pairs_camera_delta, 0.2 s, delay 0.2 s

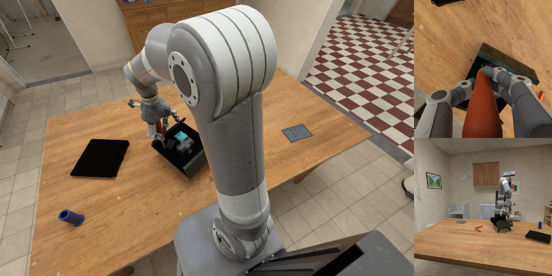R -194 -25 736, 0 62 79, 29 -75 59, 18, tips 0 -22 175, 30 7 178, 0 19 177, -30 94 176. Base. Camera 774, 0 -62 -79

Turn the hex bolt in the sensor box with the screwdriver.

position x=+1 y=-5 z=+2 rotation rx=-0.1 ry=-16.8 rz=-21.4 grip=-15 thumb thumb_x=+0 thumb_y=+24 thumb_z=-10 index index_x=+0 index_y=-12 index_z=-5 middle middle_x=+0 middle_y=-25 middle_z=-11 ring ring_x=+0 ring_y=+0 ring_z=+0 | base forward=+0 left=+0 turn_left=+0.0
